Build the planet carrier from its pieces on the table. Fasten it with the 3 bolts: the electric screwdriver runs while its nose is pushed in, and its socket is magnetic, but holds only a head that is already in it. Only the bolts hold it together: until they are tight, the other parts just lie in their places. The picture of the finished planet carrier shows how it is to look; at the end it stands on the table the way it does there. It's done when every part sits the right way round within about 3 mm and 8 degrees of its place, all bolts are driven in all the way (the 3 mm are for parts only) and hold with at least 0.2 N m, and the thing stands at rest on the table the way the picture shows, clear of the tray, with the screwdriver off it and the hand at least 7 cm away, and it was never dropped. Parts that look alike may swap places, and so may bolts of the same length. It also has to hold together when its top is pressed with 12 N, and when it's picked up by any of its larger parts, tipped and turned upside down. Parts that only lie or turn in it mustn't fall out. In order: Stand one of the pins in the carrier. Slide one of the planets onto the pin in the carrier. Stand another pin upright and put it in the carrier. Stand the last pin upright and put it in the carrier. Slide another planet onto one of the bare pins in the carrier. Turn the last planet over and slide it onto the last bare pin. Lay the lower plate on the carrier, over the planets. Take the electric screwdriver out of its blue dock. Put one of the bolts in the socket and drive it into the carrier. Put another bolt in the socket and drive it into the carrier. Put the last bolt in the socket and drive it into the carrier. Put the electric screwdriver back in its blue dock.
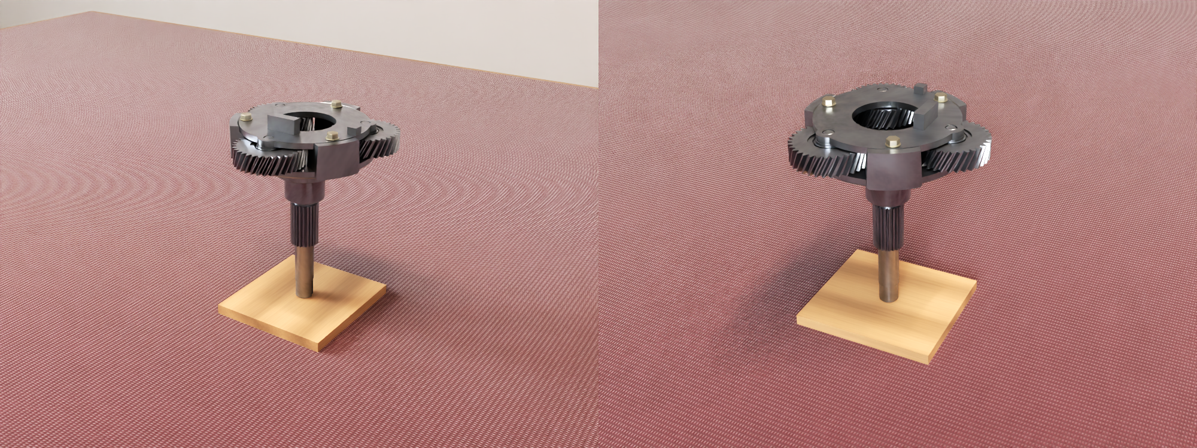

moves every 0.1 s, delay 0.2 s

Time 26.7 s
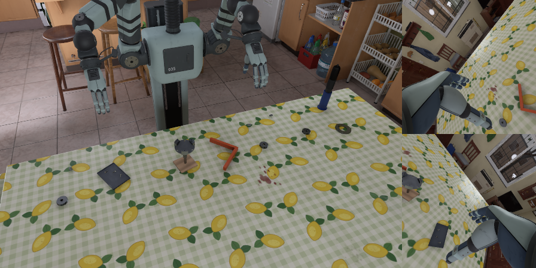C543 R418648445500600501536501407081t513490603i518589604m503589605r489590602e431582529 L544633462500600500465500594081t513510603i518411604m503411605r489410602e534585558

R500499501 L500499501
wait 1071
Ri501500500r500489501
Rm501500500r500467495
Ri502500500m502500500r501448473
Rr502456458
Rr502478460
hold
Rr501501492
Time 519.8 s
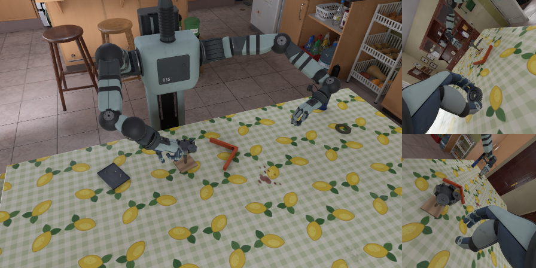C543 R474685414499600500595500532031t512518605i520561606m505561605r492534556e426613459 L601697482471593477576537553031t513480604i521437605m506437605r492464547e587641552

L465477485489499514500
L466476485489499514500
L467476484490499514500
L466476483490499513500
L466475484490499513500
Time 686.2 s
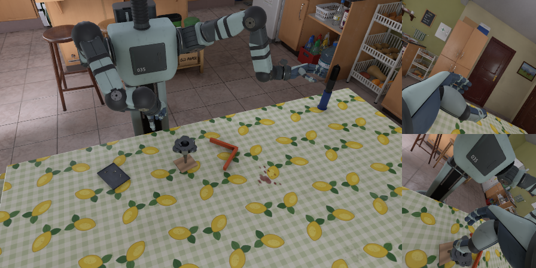C543 R461667442500600502520498598045t512510605i520567605m506567605r492534555e414595456 L625661515579508439439515422057t513496605i517426606m503426605r490426602e551607518

L510525539494483500500e511531500
L510525540494483500500e508530496
L511524537494485500500
L513523530495487500500
L516520522496490500500
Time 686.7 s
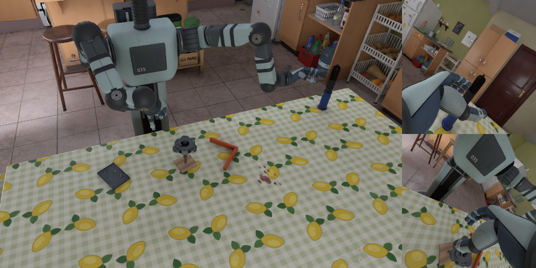C543 R461667442500600502520498598045t512510605i520567605m506567605r492534555e414594456 L632675537594502465465505406057t513496605i517426606m503426605r490426602e557622521

L518515511497494500500e505519508
L517511503499497500500
L512506499
L507502497
L503500499
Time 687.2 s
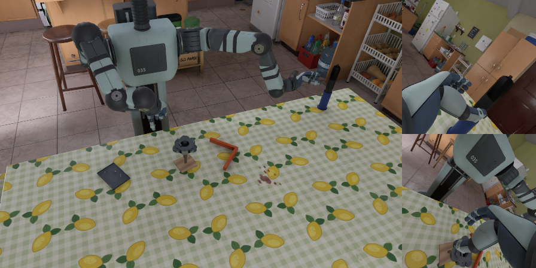C543 R461667442500600502520498598045t512510605i520567605m506567605r492534555e413595455 L642684545597500478478500403057t513496605i517426606m503426605r490426602e560632524

hold
hold
hold
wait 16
L502498500
L506497498500501499500
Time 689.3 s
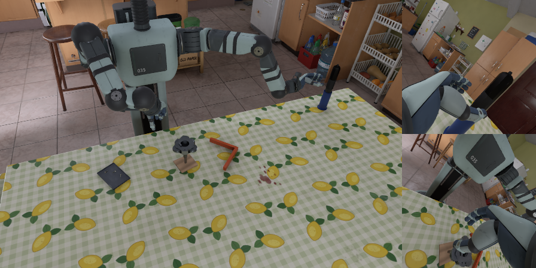C543 R461667442500600502520498598045t512510605i520567605m506567605r492534555e414595455 L643685544597501478478500403057t513496605i517426606m503426605r490426602e560633524

L513496496500501498500
L519497495500501498500
L522497495
L523497495t500499500m500501500
L523498494t500497500i500501500
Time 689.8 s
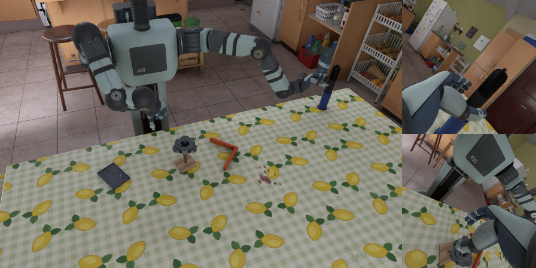C543 R461667442500600502520498598045t512510605i520567605m506567605r492534555e414595455 L652684542597498476476501403057t513496605i517426606m503426605r490426602e560637523

L522498494t500490500i500504500m500503500r500502500
L519498495t501480498i500511499m500506499
L516498496t501476496i500514499m500508499r500505500
L510498498t502475494i500516498m500511499
L505498499t499512501i500496500m500500501
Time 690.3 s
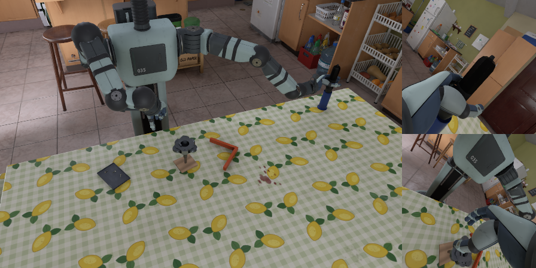C543 R461667442500600502520498598045t512510605i520567605m506567605r492534555e414595455 L664683539597498476476501403032t513478603i517436605m503432604r490428602e560646524

L502498500
hold
hold
Lt500499500i500501500m500502500r500501500
Lt501495500m500501500r500505500
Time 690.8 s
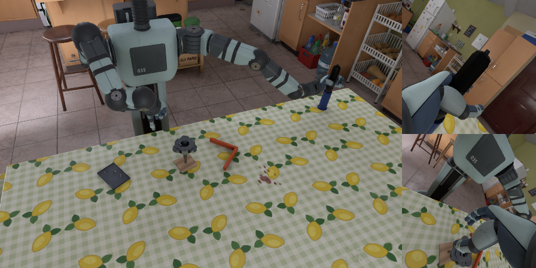C543 R461667442500600502520498598045t512510605i520567605m506567605r492534555e414595455 L666683538597498476476501403045t512489604i517432605m503432605r490431602e560649525

Lt501484498i500508500m500504499
Lt502473493i500515498m500508498
Lt502471491i500517497m500510498r500505500
Lt502477491i500516496m500510498
Lt501490497i500509498m500508499r500508500
Lt501494498i500508498m500507499
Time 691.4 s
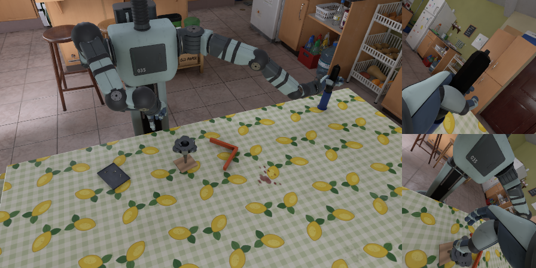C543 R461667442500600502520498598045t512510605i520567605m506567605r492534555e414595455 L666683538597498476476501403003t514460598i517449603m503442604r490437602e560648525

Lt501497500i500507498m500505500r500508500
Lt501491496i499511496m500506499
Lt502487493i499513495m500506499
Lt502489495i499512496
Lt502491496r500505500
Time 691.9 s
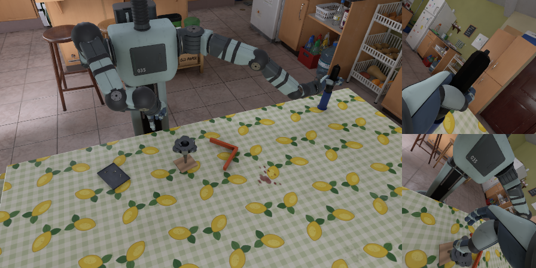C543 R461667442500600502520498598045t512510605i520567605m506567605r492534555e414595455 L666683538597498476476501403000t514456597i517452603m503452602r490447602e560648525

Lt503487493i499514494m500503499
Lt503484491i499517493m500505499
Lr500503500
Lt504484490i499518492m501505498r500503500
Lt504483489m501505498r500503500
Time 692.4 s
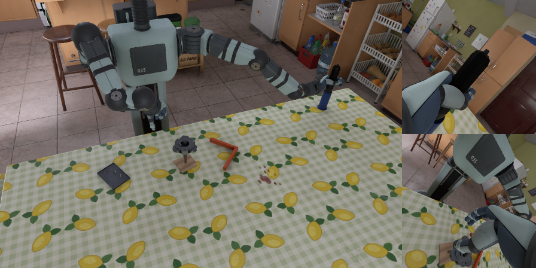C543 R461667442500600502520498598045t512510605i520567605m506567605r492534555e414595455 L666683538597498476476501403000t513455598i518452604m503455603r490452602e560648525

hold
Li496514494r500502500
Lm500505498
hold
Lt505484490i496514493m500506498
hold
Li496515493
Lt505484490r500501500
hold
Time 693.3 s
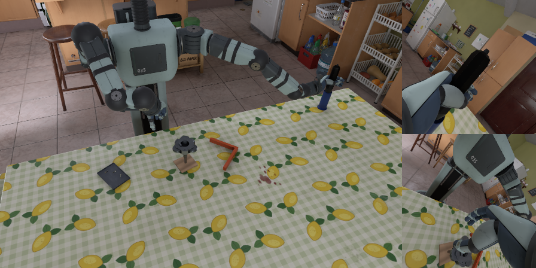C543 R461667442500600502520498598045t512510605i520567605m506567605r492534555e414595455 L666683538597498477477501403000t513452597i520456604m503458603r490457603e560649525

Lt506483490i497516492
Lr500505497
Lt506483489m501505497
hold
L498497501t507487492i499515493m501504498r500499501
L497495501t507490494i499513494m501503498r500498502
L497490500t507492496i499512495m501502499
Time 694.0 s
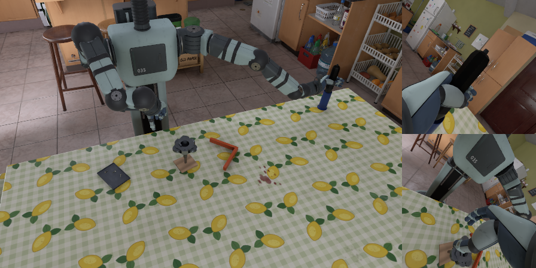C543 R461667442500600502520498598045t512510605i520567605m506567605r492534555e414595455 L666683538597498477477501403000t512452598i518456604m503457603r490461600e560648525

L498485500t506493497i499511496
L498480501t507494497i500510496m500502499
L497476501t506494498
L497471501t506495498m500501499
L497466501
